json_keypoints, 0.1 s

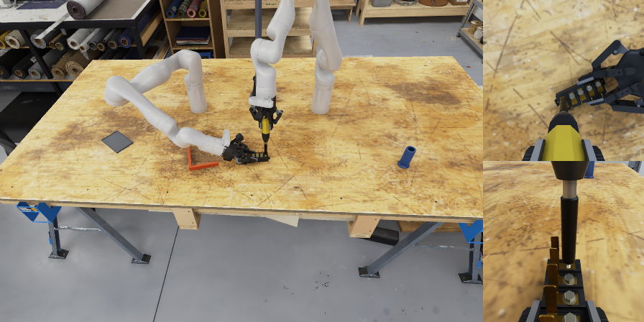R 446 -11 26, -15 87 -47, 99 17 0, 36. L 439 51 204, 1 0 -100, -29 -96 0, 31. Camera 1360 70 965, -68 -10 -73, -8 99 -5
{"right": {"points": [464.2, -115.6, 82.8, 418.9, -16.0, 26.0, 474.0, -6.7, 25.9]}, "left": {"points": [438.5, 50.7, 323.9, 432.1, 26.6, 203.8, 446.5, 75.2, 204.0]}}

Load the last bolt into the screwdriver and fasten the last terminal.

{"right": {"points": [464.1, -114.9, 81.5, 423.5, -15.4, 23.3, 469.3, -7.7, 23.0]}, "left": {"points": [438.5, 49.8, 320.9, 433.5, 30.3, 200.9, 445.2, 69.5, 201.0]}}
